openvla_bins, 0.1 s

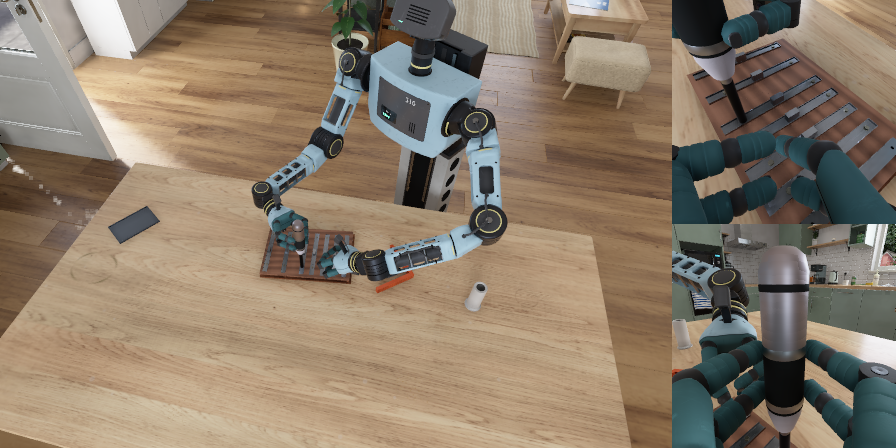R -110 47 1267, 57 63 -53, -82 44 -36, 26, tips 19 -21 130, 19 21 131, -19 21 131, -19 -21 130. L -27 100 1327, -61 -5 79, 66 -58 48, 0, tips 1 0 132, 19 -13 105, -19 -13 106, -19 13 106. Base. Camera 1166, -1 -64 -77

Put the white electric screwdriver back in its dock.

128 127 127 128 128 128 25 128 128 128 128 128 128 128 128 128 128 128 128 128 128 128 128 128 128 0 128 128 128 128 128 128 128 128 128 128 128 128 128 128 128
